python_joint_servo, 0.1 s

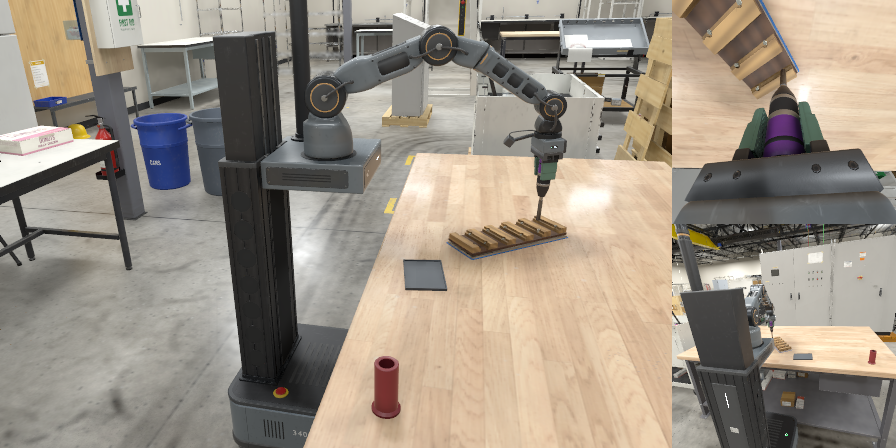R joints -9 61 63 1 54 -7, 653 92 166, 5 2 -100, -26 97 1, 36. Torso joints 584. Base. Camera 436 -1423 616, -23 90 -38, 97 24 -3
arm.servo_j([-0.151, 1.063, 1.094, 0.012, 0.934, -0.119])
arm.gripper.move(0.036)
torso.move(0.584)
base.move(0.000, 0.000, 0.000)

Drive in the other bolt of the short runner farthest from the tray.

arm.servo_j([-0.150, 1.022, 1.113, 0.009, 0.948, -0.118])
arm.gripper.move(0.025)
